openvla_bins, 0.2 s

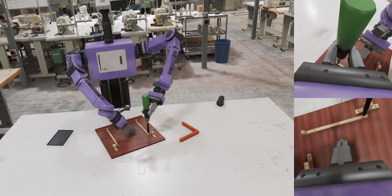R -85 182 1437, 63 57 53, 37 38 -85, 2. L 0 76 1352, -48 78 -40, -80 -21 57, 31. Base. Camera 1562, -7 -90 -43

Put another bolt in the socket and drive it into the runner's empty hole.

127 119 124 128 128 128 0 127 115 122 128 128 128 0 128 128 128
